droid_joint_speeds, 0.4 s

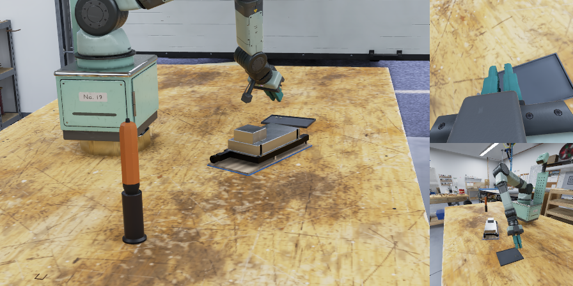R joints -2 65 32 113 -28 -25 -28, 422 327 78, 27 70 -66, 92 -39 -5, 11. Camera 637 -1728 570, -19 94 -30, 98 19 -2

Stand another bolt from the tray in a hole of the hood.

[-0.14, -0.11, -0.04, -0.12, 0.47, 0.40, 0.33, 0.88]
